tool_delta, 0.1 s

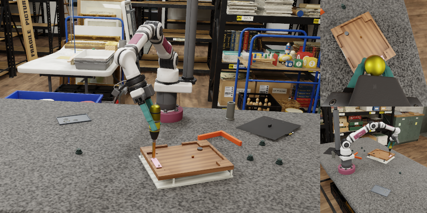R 0 434 1060, 44 89 -13, -28 0 -96, 37. Camera 608, 1 33 94, 100 -4 0

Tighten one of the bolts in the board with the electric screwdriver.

R499500503500499500464
